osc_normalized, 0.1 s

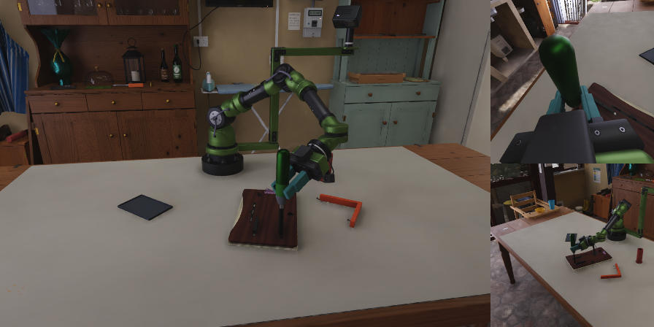R 546 105 155, 42 -76 -50, -87 -49 1, 33. Camera 1257 -93 507, -92 14 -36, 15 99 0

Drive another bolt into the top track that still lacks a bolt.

[0.000, 0.009, -0.005, 0.000, 0.000, 0.000, 1.00]
